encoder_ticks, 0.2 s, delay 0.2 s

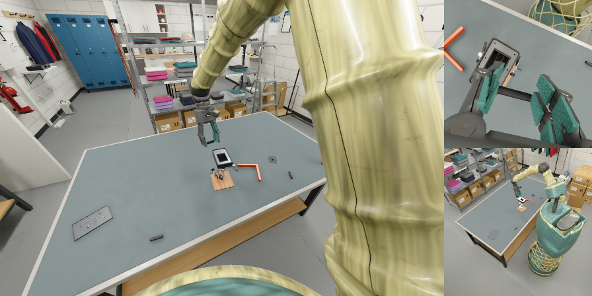R joints 146 -6 16 94 -6 -69 -1, 703 -46 315, -27 -11 -96, -36 93 0, 52. Torso joints 610. Base. Head -9 38. Camera 135 -14 711, 78 -12 -62, -15 -99 0
3705,1978,2233,3114,1983,1262,2042,52,610,0,0,2048,1947,2482

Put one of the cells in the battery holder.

3690,1976,2183,3100,2098,1244,2216,49,610,0,0,2048,1946,2482
